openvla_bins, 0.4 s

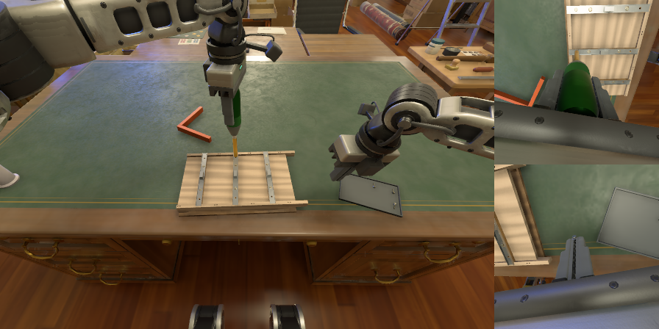R 213 26 485, -15 53 84, 98 0 18, 2. L -35 -117 469, 1 66 75, -20 74 -64, 37. Base. Head 0 50. Camera 466, 0 -64 -77

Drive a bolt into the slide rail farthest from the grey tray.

102 125 131 149 83 102 0 128 130 128 128 128 128 0 128 128 128 128 128
